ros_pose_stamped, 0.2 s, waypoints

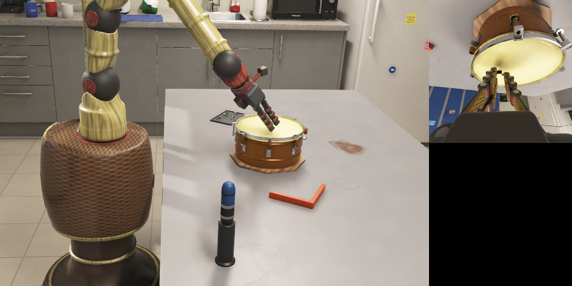R 585 -162 151, 57 32 -76, -49 87 0, 15. Base. Camera 264 -1623 694, 9 92 -39, 100 -8 3
pose: {position: {x: 0.5855, y: -0.1621, z: 0.1511}, orientation: {x: -0.236, y: 0.907, z: 0.088, w: 0.338}}
gripper: {position: 0.0152}
base: {forward: 0.0000, left: 0.0000, turn_left: 0.000}

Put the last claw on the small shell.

pose: {position: {x: 0.5837, y: -0.1638, z: 0.1484}, orientation: {x: -0.235, y: 0.907, z: 0.088, w: 0.338}}
gripper: {position: 0.0003}
